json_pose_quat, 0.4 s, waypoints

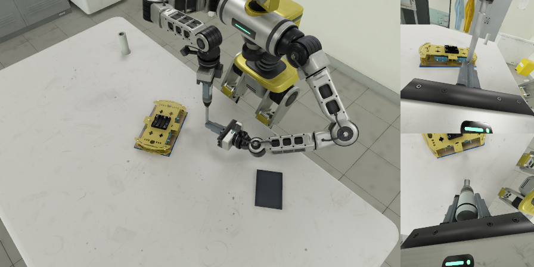R 348 80 1039, 1 0 -100, -84 -55 -1, 35. L 347 88 855, 25 -96 -8, -97 -25 0, 2. Base. Camera 858 651 1822, -38 -46 -80, -76 65 -1
{"right": {"position": [0.348, 0.080, 1.039], "rotation": [0.002, -0.880, 0.475, -0.002], "gripper": 0.035}, "left": {"position": [0.347, 0.088, 0.855], "rotation": [0.413, 0.583, -0.450, 0.536], "gripper": 0.002}, "base": [0.000, 0.000, 0.000]}

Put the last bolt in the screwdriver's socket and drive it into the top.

{"right": {"position": [0.352, 0.075, 1.052], "rotation": [-0.003, -0.880, 0.476, -0.006], "gripper": 0.025}, "left": {"position": [0.348, 0.089, 0.855], "rotation": [0.387, 0.611, -0.469, 0.507], "gripper": 0.004}}
